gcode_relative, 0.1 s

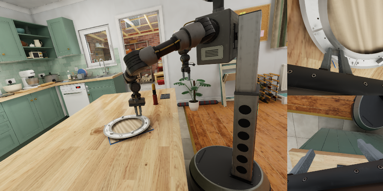R 421 -309 144, 0 0 -100, -76 65 0, 110. L 479 408 38, 1 1 -100, 86 52 2, 17. Base. Camera -186 1061 440, 65 -71 -28, -76 -63 -15

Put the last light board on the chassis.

T2 G91 G1 X-0.1 Y0.7 Z-0.9 A0.0 B0.0 C0.0 S0.0
